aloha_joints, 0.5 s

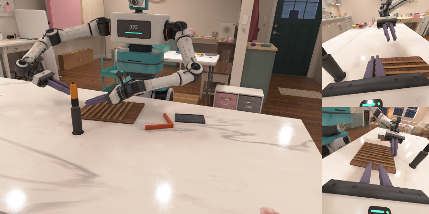R joints 71 55 -96 64 -26 83 -113, 450 -230 97, -22 87 -44, 97 24 0, 25. L joints 50 29 -71 82 -63 33 -65, 518 -74 79, 16 -92 -36, -98 -20 7, 6. Torso joints 334. Base. Camera 1453 561 495, -89 -26 -37, -30 95 4
[0.865, 0.504, -1.233, 1.424, -1.091, 0.579, -1.134, 0.05, 1.238, 0.961, -1.668, 1.125, -0.460, 1.446, -1.974, 0.19, 0.334, 0.000, 0.000, 0.000]

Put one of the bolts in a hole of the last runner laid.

[0.775, 0.284, -1.091, 1.091, -0.985, 0.758, -1.550, 0.00, 1.237, 0.960, -1.668, 1.122, -0.459, 1.447, -1.975, 0.19, 0.334, 0.000, 0.000, 0.000]
